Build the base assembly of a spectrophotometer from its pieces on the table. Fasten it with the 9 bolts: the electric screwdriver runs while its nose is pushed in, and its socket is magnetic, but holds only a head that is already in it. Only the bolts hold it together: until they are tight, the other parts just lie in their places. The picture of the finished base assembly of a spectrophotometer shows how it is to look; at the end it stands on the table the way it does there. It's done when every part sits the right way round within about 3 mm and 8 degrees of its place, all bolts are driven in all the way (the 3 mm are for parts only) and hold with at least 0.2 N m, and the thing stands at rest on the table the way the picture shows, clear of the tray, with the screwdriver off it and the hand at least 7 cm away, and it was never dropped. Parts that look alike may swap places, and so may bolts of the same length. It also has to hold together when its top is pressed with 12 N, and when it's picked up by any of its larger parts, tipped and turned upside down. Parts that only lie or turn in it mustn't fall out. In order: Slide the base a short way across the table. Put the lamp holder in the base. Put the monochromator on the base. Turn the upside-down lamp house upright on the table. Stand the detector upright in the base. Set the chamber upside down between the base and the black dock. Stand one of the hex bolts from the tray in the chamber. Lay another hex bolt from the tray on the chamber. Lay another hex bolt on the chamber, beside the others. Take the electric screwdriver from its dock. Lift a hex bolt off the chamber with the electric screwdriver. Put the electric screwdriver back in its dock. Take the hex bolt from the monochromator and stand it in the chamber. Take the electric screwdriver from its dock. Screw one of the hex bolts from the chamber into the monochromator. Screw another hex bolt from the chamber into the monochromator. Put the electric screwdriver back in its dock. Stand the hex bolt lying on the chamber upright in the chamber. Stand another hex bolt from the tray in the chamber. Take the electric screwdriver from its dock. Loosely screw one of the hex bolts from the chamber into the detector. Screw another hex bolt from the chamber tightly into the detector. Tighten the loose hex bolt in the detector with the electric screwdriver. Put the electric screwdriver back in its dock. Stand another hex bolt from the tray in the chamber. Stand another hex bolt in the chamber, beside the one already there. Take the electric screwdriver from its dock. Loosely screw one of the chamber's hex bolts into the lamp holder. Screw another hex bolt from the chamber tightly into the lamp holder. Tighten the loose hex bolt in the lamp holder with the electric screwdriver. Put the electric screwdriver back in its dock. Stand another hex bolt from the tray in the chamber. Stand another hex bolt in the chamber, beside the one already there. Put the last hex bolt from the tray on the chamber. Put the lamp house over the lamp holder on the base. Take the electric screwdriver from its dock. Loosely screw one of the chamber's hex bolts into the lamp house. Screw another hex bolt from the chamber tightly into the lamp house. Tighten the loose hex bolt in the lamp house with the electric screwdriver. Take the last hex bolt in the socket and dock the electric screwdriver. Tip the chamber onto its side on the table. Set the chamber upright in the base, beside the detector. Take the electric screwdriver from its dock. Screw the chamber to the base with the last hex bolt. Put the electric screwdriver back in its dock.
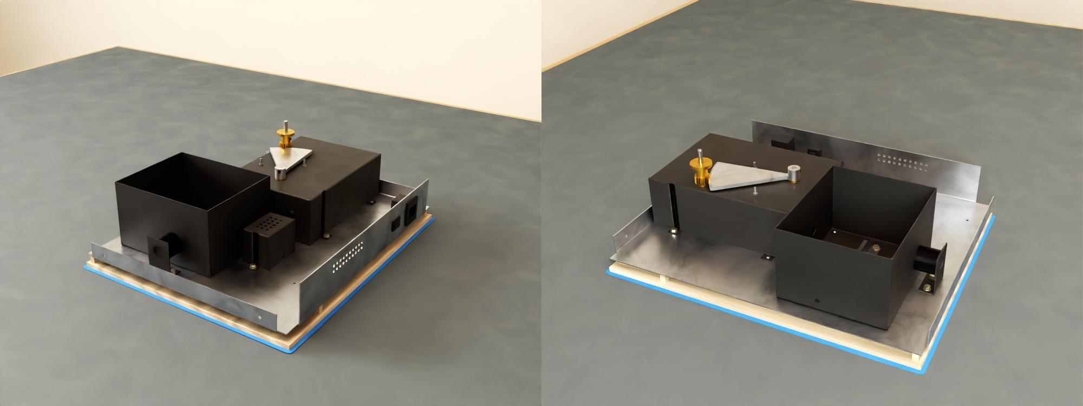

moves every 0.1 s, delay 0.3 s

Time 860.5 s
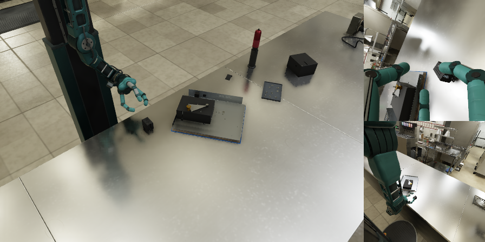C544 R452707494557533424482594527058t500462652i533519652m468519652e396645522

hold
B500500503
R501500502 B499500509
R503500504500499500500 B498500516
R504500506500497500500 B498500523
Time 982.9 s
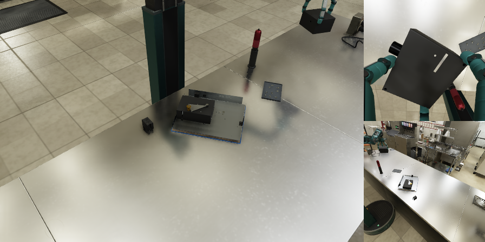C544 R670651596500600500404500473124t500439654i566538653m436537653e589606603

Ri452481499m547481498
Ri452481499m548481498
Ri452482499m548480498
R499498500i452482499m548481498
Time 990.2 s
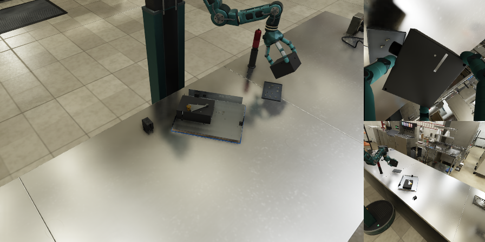C544 R627694562551574456570434471124t500438654i565538653m436537653e548656604

R481506495497483507500t500513500i451486499m549484498
R482504495497483508500i451486499m549484498
R481505495497483508500i452487499m549484498
R482504495497483508500i451487500m549484498
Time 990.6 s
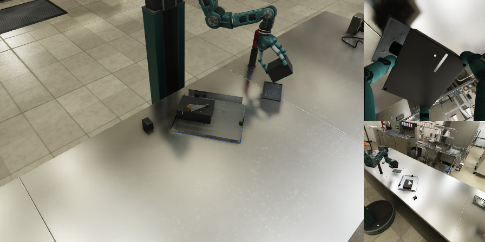C544 R619698560555576466580440495124t500438654i565538653m436537653e542658603

R481504496497484509500i451487500m549484498
R481503496498484510500i451487500m549484498
R480503496498484510500i451487500m549484498
R480503496498484510500i451487500m549484498
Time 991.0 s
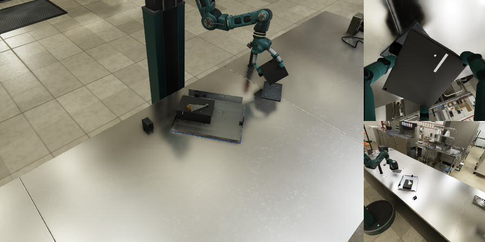C544 R611700558552582477585451518124t500438654i565538653m436537653e538660603

R480503496498484510500i451487499m549484498
R481503497498484510500i451487499m549484498
R481503497498484510500i451487500m549484498
R480503497498485510500i451487500m549484498
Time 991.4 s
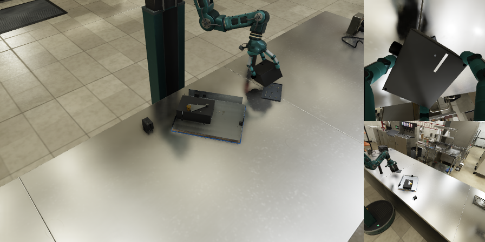C544 R602702557544589487584464540124t500439654i565538654m436537653e535661603

R479503497499485510500i451487499m549484498
R480504498499484510500t500512500i451487499m549485498
R480505498498484510500i451487499m549485498
R480505497498484510500i451487499m549485498
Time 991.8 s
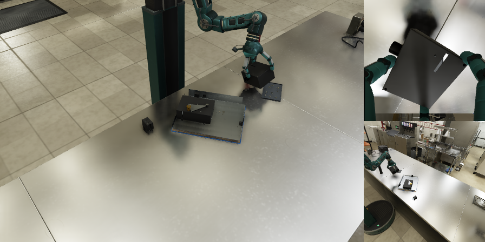C544 R593704556532595494577478560124t500439654i565538654m436537653e533662603

R480506497499484510500i451487499m549485498
R480508497499484510500i451487499m549485498
R480509498498484509500i451487499m549485498
R480509498498484509500i451487499m549485498
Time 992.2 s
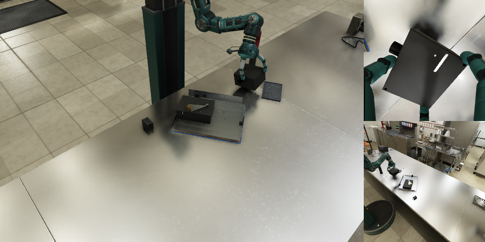C544 R584706555518598499562489578124t500439654i565538653m436537653e530663604

R482508498499485508500i451487499m549485498
R486507499499489506500i451487499m550485498
R491504499499493504500i450487499m550485498
R496501500500496502500i450487499m550485498
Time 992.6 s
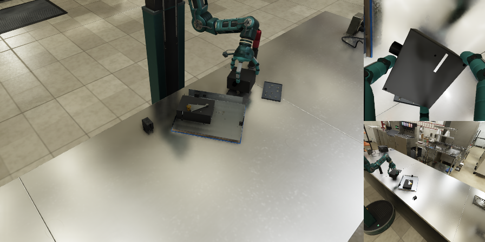C544 R575711554504600500542498591124t500439654i565538653m436537653e526664606

Ri451488499m550485498
Ri451488499m550485498
R500499500t500511500i450488499m550485498
Ri450488499m550485498
